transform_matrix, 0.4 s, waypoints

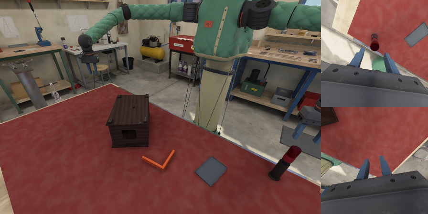R 800 -584 1042, 0 0 -100, 70 -71 0, 30. L 601 628 1030, 3 1 -100, 34 -94 0, 56. Base. Camera 1266 454 1434, -63 -53 -56, -65 76 1
right matrix: 0.709 0.705 0.000 0.800 0.705 -0.709 -0.001 -0.584 0.000 0.000 -1.000 1.042; gripper: 0.030
left matrix: 0.940 0.340 0.031 0.601 0.340 -0.940 0.010 0.628 0.033 0.001 -0.999 1.030; gripper: 0.056
base: 0.000 0.000 0.000

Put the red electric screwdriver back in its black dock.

done
